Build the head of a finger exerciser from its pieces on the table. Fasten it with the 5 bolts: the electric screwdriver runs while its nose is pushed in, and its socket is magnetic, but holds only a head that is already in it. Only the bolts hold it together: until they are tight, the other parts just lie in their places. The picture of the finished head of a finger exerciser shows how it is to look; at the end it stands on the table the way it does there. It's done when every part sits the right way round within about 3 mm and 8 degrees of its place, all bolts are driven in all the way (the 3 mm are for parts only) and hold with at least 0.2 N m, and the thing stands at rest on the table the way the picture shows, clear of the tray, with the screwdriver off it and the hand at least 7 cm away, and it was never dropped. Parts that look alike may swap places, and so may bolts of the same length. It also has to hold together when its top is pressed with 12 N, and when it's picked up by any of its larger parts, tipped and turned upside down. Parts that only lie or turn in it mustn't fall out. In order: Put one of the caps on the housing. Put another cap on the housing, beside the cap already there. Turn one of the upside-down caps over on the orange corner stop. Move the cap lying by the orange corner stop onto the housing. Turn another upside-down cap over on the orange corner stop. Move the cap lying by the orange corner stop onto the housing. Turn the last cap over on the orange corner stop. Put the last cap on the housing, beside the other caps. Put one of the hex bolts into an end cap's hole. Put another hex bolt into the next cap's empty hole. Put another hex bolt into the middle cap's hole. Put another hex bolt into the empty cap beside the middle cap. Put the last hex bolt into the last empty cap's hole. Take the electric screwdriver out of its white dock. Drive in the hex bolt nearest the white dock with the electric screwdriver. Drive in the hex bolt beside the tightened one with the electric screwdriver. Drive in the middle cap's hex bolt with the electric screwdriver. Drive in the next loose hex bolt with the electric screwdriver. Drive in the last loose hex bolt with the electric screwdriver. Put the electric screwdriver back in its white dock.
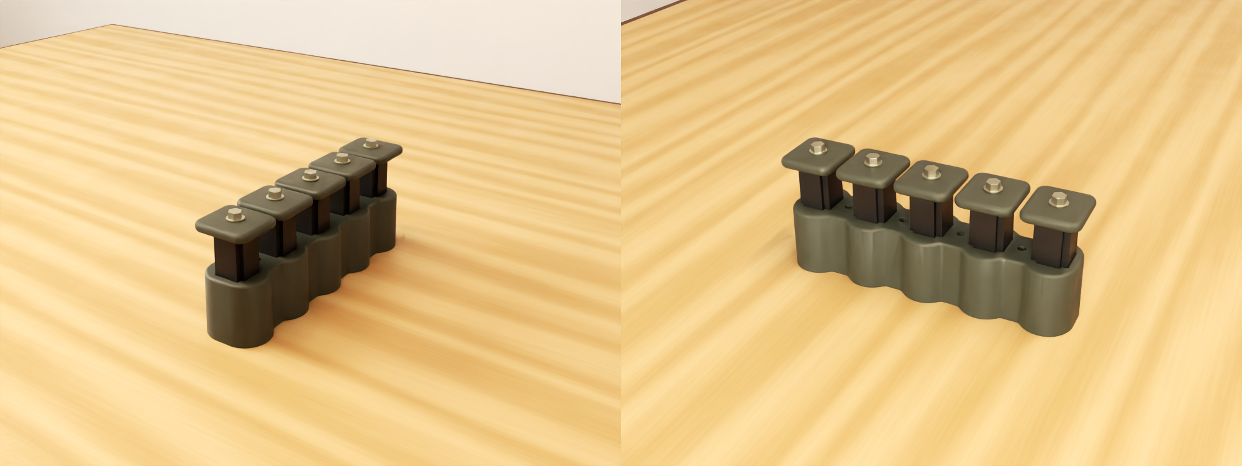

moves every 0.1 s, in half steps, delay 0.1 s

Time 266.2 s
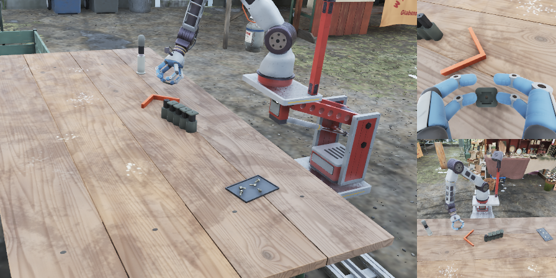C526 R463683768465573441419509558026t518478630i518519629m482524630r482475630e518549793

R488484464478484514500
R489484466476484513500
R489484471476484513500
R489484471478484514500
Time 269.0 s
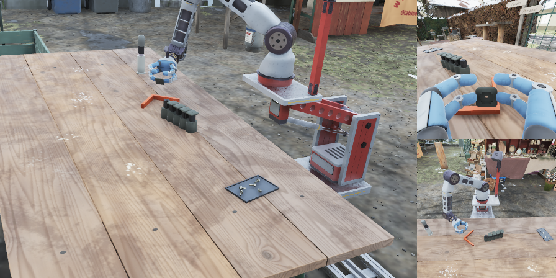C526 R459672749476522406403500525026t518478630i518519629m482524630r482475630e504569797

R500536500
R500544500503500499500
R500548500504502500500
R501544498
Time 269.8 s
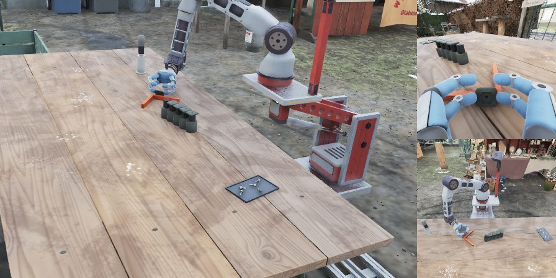C526 R459686748477526406403500524026t518478630i518519629m482524630r482475630e498580799

hold
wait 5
Rm500496499r500504499
Rt500497500i500504501m500500499r500500499
Rt500493501i500510502m500505500r500496500
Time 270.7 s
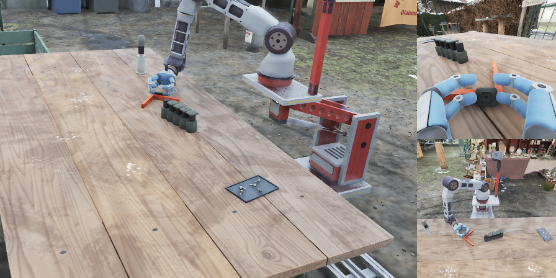C526 R459688748477526406403500524026t518477630i518519629m482524630r482475630e498581799

Rt500492501i500512501m500507500r500494500
Rt500494501i500509501m500507501r500494501
hold
hold
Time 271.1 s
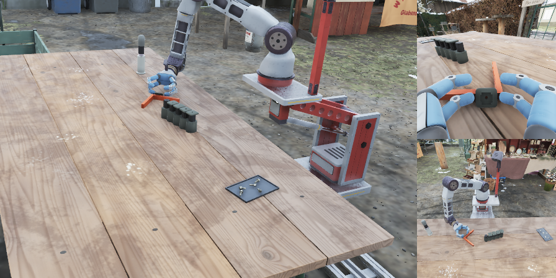C526 R459688748477526406403500524045t518469631i518530630m482530630r482470631e498581799

Rr500499500
hold
R501496498
R501492494
R498490486
R494490480
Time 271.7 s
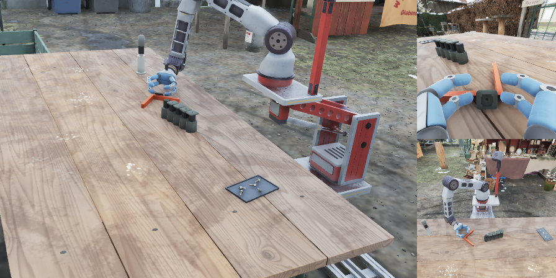C526 R459687747477526406403500524047t518469631i518531631m482531631r482468631e498580798

R493492473
R493496473t500502500i500497500m500497500r500503500
R495500478t500505500i500494500m500494500r500507500
R498500486t500508500i500491500m500490500r500510500
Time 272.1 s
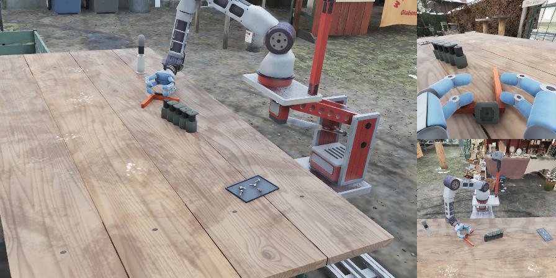C526 R457685742477526406403500524045t518470631i518530631m482530631r482470631e497578794

R498500490t500510500i500489500m500489500r500511500
Rt500510500i500488500m500488500r500511500
R500500500t500508500i500495500m500495500r500505500
R503500508t500506500i500495500m500495500r500505500
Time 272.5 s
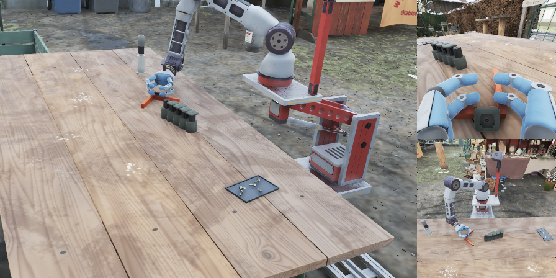C526 R457685740477526406403500524019t518482631i518517631m482517631r482483631e497578792

R504500515t500496499i500497499m500497499r500503499
R505500522t500498498i500493497m500493497r500508497
R506498527t500499498i500493497m500493497r500507497
R508496530t500502499
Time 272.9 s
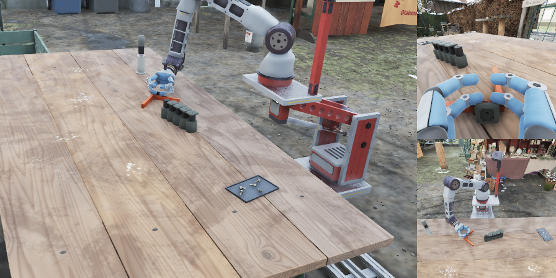C526 R458685744477526406403500524015t518481630i518512629m482513629r482488629e497578794

R508496530t500503500i500497500
R508496530m500499500r500501500
R507494529t500503502i500505503m500505503r500495503
R505494522
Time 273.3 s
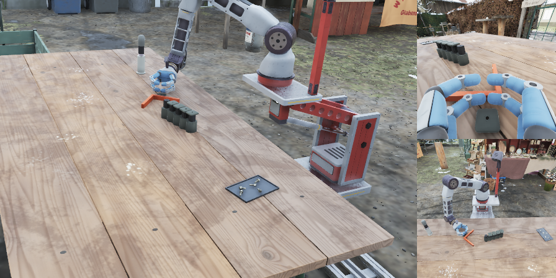C526 R459685750476526406403500524008t518484629i518509628m482509628r482491628e499578799

R503496517t500501501
R502498510
hold
hold
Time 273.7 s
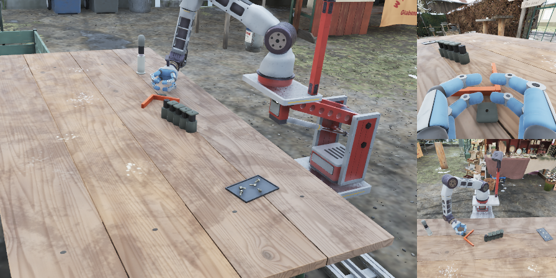C526 R460684753476526406403500524012t518486631i518514631m482514631r482486631e500577802

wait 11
R500500500504500500500t500497500i500504500m500504500r500496500
R500500500510500498500t500493500i500507500m500507500r500493500
R502500501518500495500t500490500i500510500m500510500r500490500
R502502501528500491500t500489500i500511500m500511500r500489500
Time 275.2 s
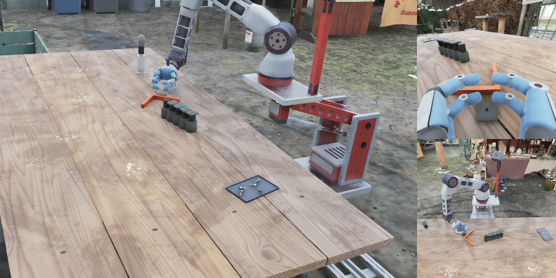C526 R460684753477532408403500524024t518479631i518520631m482520631r482480631e502574800

R501502503540500489500t500489500i500512500m500512500r500488500
R498506504547500488500
R500508504550500487500
R500508504550498487500
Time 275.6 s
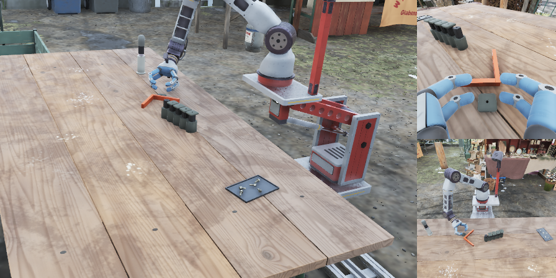C526 R460686754480556420403500525045t518469631i518530631m482530631r482470631e506564795

R502508505547498488500
R499508506543500488500
R500508504533500491500
R499506502522500495500
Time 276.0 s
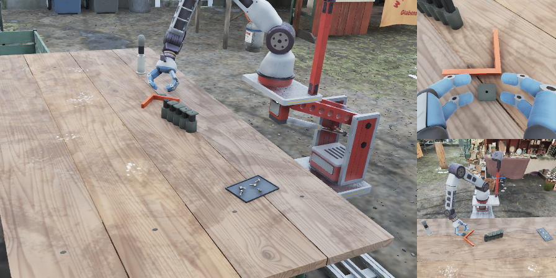C526 R461688756486579441403501524047t518468631i518531631m482532631r482468631e510555785

R500504500512500497500
hold
hold
hold
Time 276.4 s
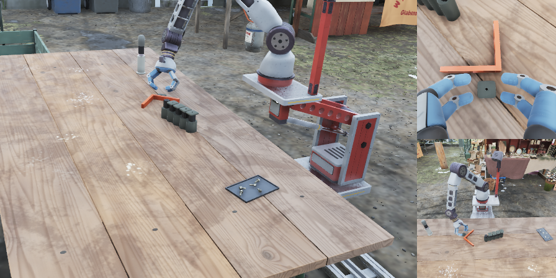C526 R461689756487584447403501524047t518468631i518531631m482532631r482468631e511553782

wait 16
R500502500
R499504497
R499508493
R498514490
R497518488
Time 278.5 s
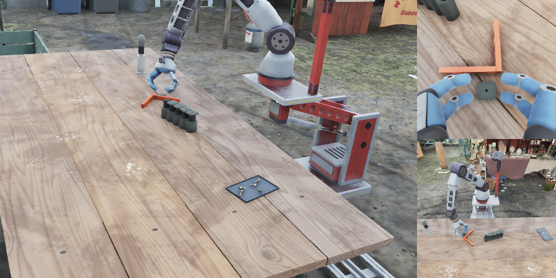C526 R461690755487584447403501524047t518468631i518531631m482532631r482468631e511553781

R497520488
R498518490
R498516495502502501500
R499512497
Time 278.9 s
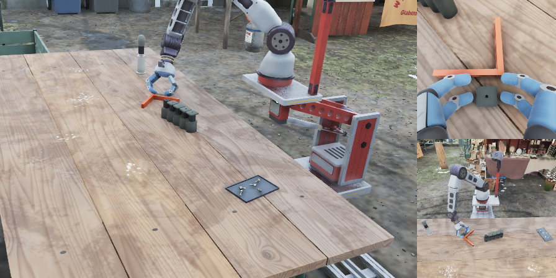C526 R460694753487584447403501524047t518468631i518531631m482532631r482468631e508556780

R499508497
Rt500503500i500496500m500497500r500503500
Rt500504500i500495500m500495500r500505500
Ri500495500
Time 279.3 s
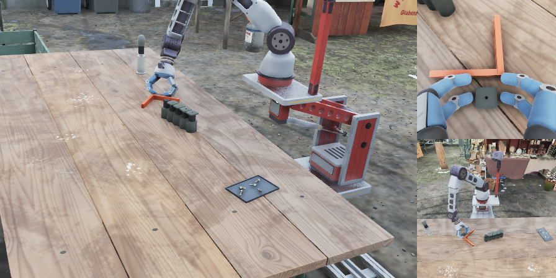C526 R460695753487584448403500525044t518470631i518530631m482531630r482469630e508557780

Rt500505500i500495500m500495500r500505500
Rt500505500i500496500m500495501r500505501
Rt500499499i500499499m500500501r500501500
Rt500500499i500496498m500497499r500503499
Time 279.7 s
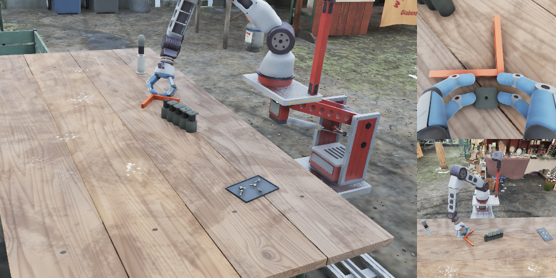C526 R460695753487584448403500525033t518475631i518524631m482526630r482474630e508557779

Rt500501499i500495498m500495498r500505498
Rt500503499
Rt500503499i500496499m500495499r500505499
hold
Rt500501500
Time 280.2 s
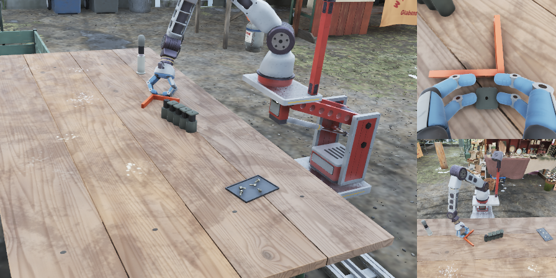C526 R460695753487584448403500525025t518477629i518518628m482525629r482475629e508557779

R502502501
R501502503504500500500
R503504503511500496500
R502504505518500495500
R502504505523500493500
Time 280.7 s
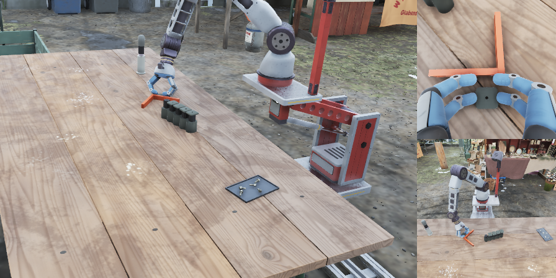C526 R460695753488588454403500525025t518477629i518518628m482525630r482475630e508555777

R503502508527500493500
R501498507525500494500
R501490507520500496500
R501482503512500497500
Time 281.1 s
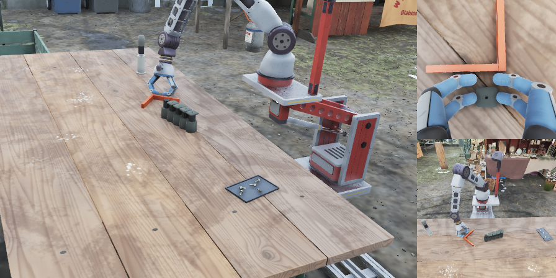C526 R461695755492595469403500525025t518477629i518518628m482525630r482475630e510553772

R499474502507500499500
R499476502
R500480500
R501488498
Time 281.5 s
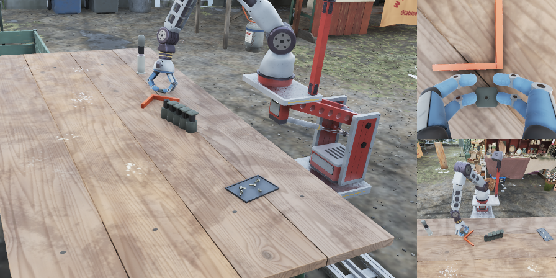C526 R461691756493596472403500525025t518477629i518518628m482525630r482475630e513550771

hold
R500500500
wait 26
R501500498
R501494492500496500500
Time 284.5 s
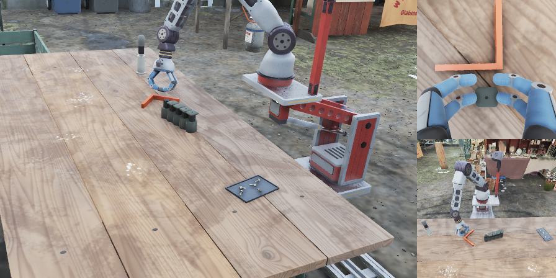C526 R461690756493596471403500525025t518477629i518518628m482525630r482475630e514549771

R503486479500490500500
R505474460500482500500
R507466442500474500500
R511460426498466499500
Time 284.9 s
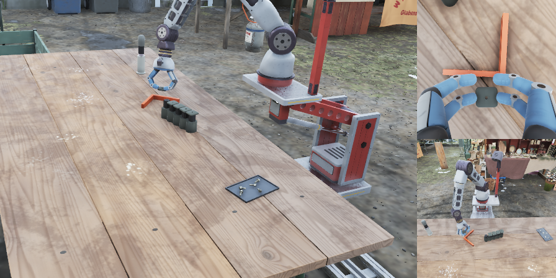C526 R461686750495596471401500516025t518477629i518518628m482525630r482475630e515547769

R515460417498460499500
R518462412498456499500
R519462410498454499500
R517464409499454497500
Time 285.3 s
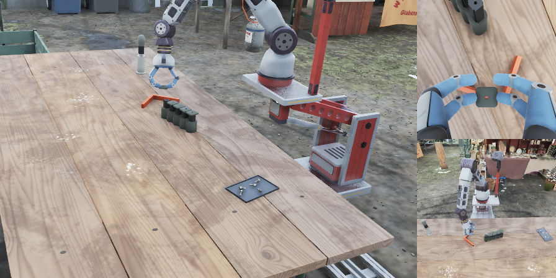C526 R465678733504595470401500487025t518477629i518518628m482525630r482475630e519544760

R514466410499454497500
R512472409498452499500
R514478410498452499500
R514486416499456497500
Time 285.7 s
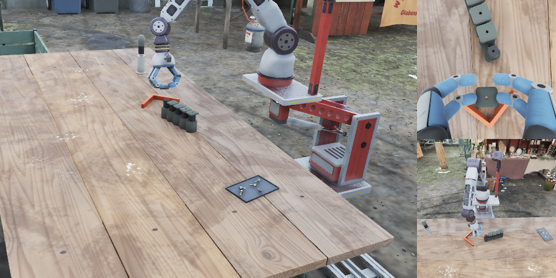C526 R469672714514595473411501455025t518477629i518518628m482524630r482475630e522543750

R512492429499462497500
R510498448498472499500
R507500464498482499500
R504500482498492499500
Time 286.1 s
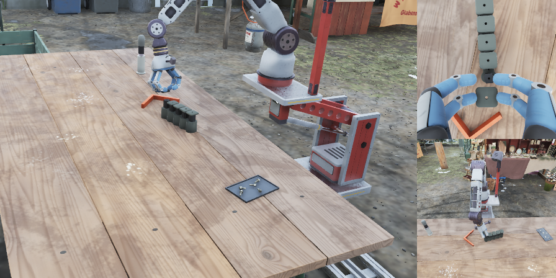C526 R471670701521595477424501435025t518477629i518518628m482524630r482475630e522546741

hold
hold
R499500502500500500500
R500500500
hold
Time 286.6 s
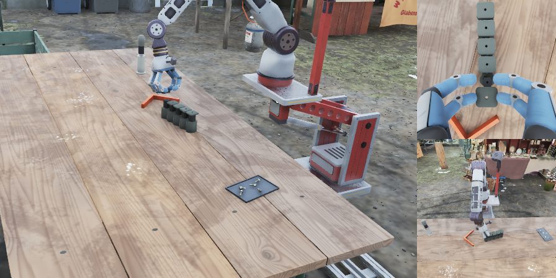C526 R472670700522595477426501433025t518477629i518518628m482524630r482475630e522546740

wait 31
R501502498500500496500
R502506495501498492500
R503510488503498484500
R506512483503498479500
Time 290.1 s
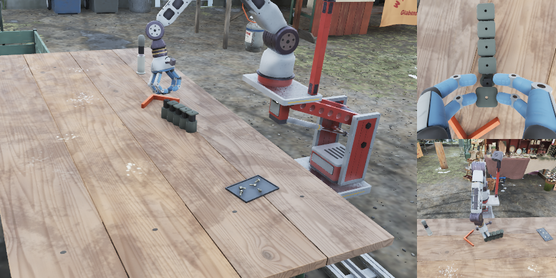C526 R472671699528593478426506433025t518477629i518518628m482524630r482475630e519549738

R506518483501500478500
R506518487501500483500
R504518491501500487500
R502516495
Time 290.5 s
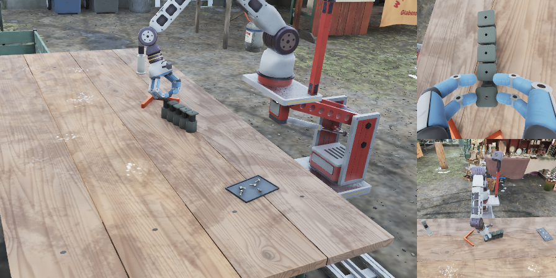C526 R474674696539590479428516433025t518477629i518518628m482524630r482475630e515554736

R501510498
R500506500
R502504501i500502501m500497499r500504499
R504502500t500499501i500505502m500499500r500502500
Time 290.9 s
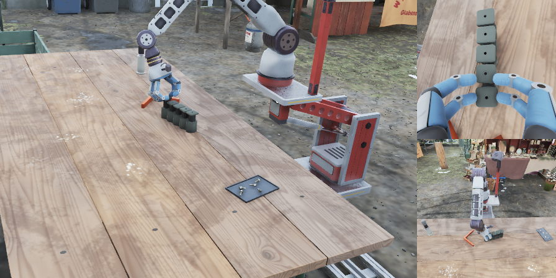C526 R474676696540589479428517433025t518477629i518518628m482524630r482475630e513556735

R504500500t500498501i500506502m500500501r500500501
R504500500t500498501
R504502500
hold
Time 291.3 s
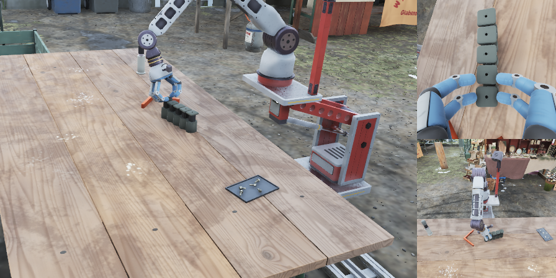C526 R475676696540589479428517433032t518476630i518524630m482525631r482475631e514556735

R503502499499500506500
R503502499500500511500
R504502500499500513500
R502504501501500513500
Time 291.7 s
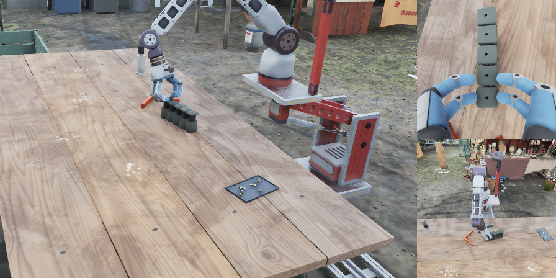C526 R475677696536591479427513433033t518475630i518524630m482525631r482475631e515554735

R502504501501500512500
R500504500502500510500
hold
hold
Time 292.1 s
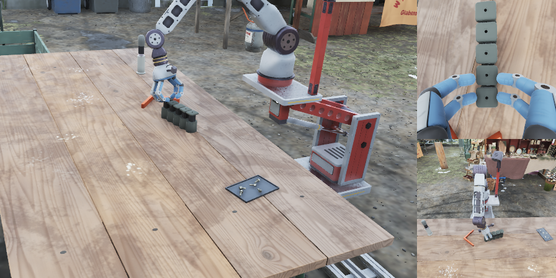C526 R475677696529594480426508433033t518475630i518524630m482525631r482475631e518552735

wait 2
Rm500499500r500501499
Rt500497500i500503500m500502500r500498499
Rt500494500i500507500m500506499r500494499
Rt500494500m500508500r500492500
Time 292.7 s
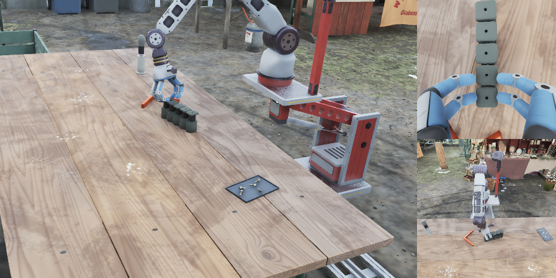C526 R475677696528594480427508433034t518475630i518525630m482525631r482475630e518551735

Ri500505500m500506500r500495500
Rm500502500
hold
R500498500
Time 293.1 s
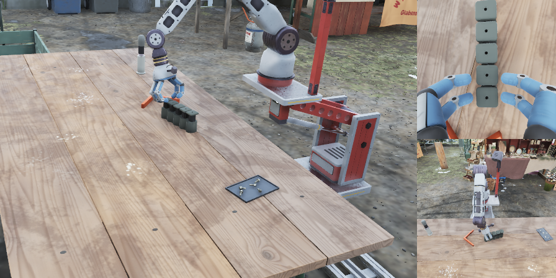C526 R475677696529594480426508433047t518469630i518531630m482532630r482468630e518551735

R500496500
R500492500499500502500
R499486502498500504500
R498478505499500508500
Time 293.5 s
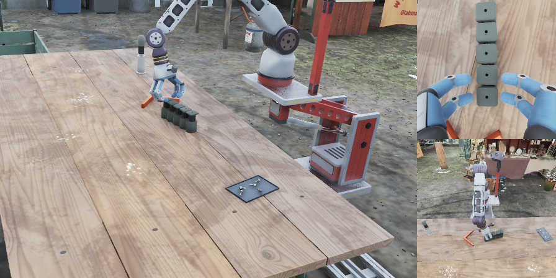C526 R475676696528594479426507433047t518469630i518531630m482532630r482468630e518551735

R494476508499500508500
R491478509499500508500
R491486509
R495488506498500504500
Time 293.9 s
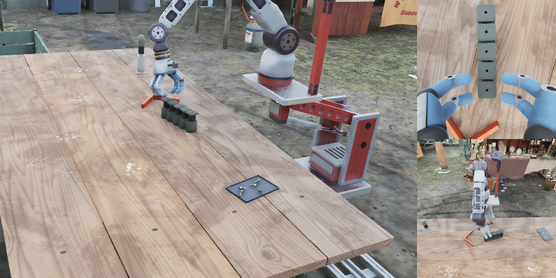C526 R474672697523595478426502433047t518469630i518531630m482532630r482468630e522547737

hold
hold
hold
hold
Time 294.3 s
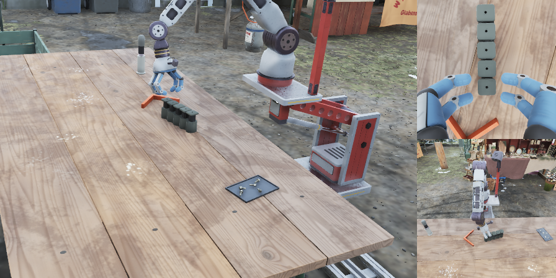C526 R473671698522595478426501433047t518469630i518531630m482532630r482468630e522546738

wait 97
R501500498i500498500m500498500r500501500
R506498492502496501500t500504500i500495500m500495500r500505500
R515498482502492501500t500507500i500492500m500492500r500508500
R530498463502486501500t500510500i500490500m500490500r500511500
R544498445501478503500t500511500i500489500m500489500r500512500
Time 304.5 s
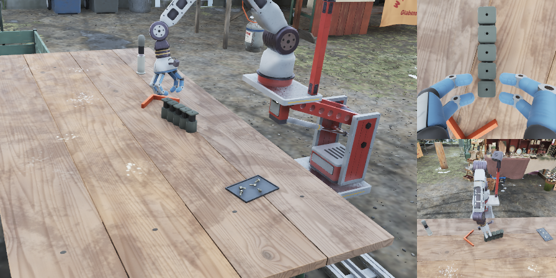C526 R475671696522595479428501431039t518472630i518527630m482528630r482472630e523546737

R557496427503472503500t500509500i500495500m500495500r500504500
R561496418503468503500i500495500m500495500r500504500
R564496412503466503500t500495499i500497499m500497499r500503499
R562498412501466503500t500502497i500486494m500486494r500514494
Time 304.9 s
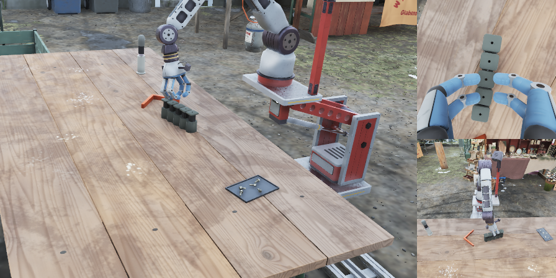C526 R485670683523596485442501419019t518484631i518519630m482519630r482481630e529545729

R561500413501466503500t500511492i500477486m500477486r500524486
R559502417500468504500t500517490i500475483m500474483r500526483
R557504418500466504500t500512495i500487493m500486493r500513493
R555506417500466504500t500495506i500513509m500509507r500490507
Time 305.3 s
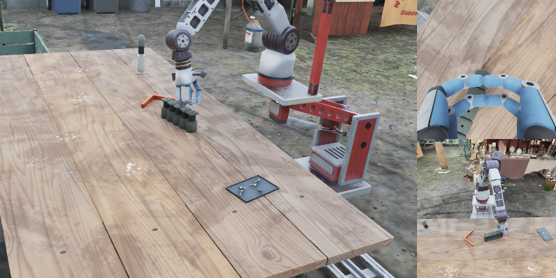C526 R500670664523597492465501406000t518490625i518502622m482506624r482494624e537547715

R556508415501466503500i500513508m500510506r500490506
R558506414500466504500
R558510414500466504500
R558510414500468504500
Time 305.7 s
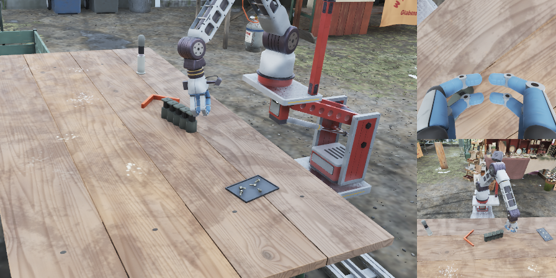C526 R511672647521598499489501401013t518485631i518514630m482514630r482485630e543551704

R556512415498468504500
R556510414498466504500
R559512417498466504500
R563518419498466505500
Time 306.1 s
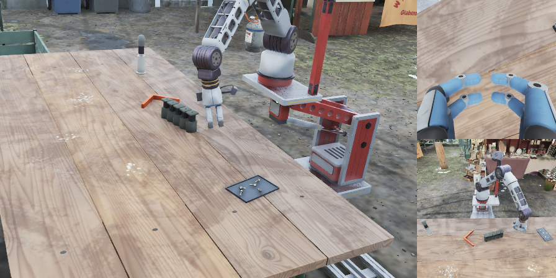C526 R521674632519598503510501400015t518484631i518515630m482516631r482485630e548556696

R561518422498468505500
R558518421498468504500
R553518421498468504500
R555520422497466503500
